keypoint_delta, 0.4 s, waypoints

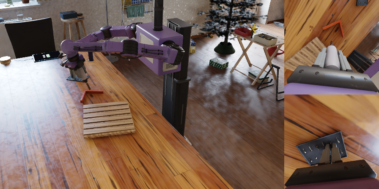R -522 969 1871, 0 100 0, -91 0 41, 9. L -364 754 1486, 20 94 28, 53 -35 77, 37. Base. Camera 987, 0 52 86, 100 0 0

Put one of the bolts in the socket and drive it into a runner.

R500503501504500497496500501 L500499500496503493506496508 B500500500
